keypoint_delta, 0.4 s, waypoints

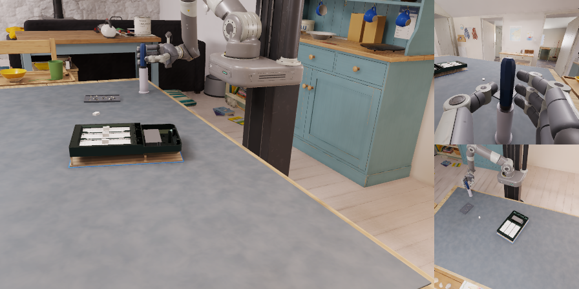R -310 330 1827, -69 3 -72, -72 0 69, 35, tips 0 -30 176, 30 28 178, 0 28 178, -30 29 178. Base. Camera 490, 2 37 93, 100 -5 0

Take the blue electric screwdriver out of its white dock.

R500500500494500506506500494t500502500i500498500m500498500r500498500 B500500500
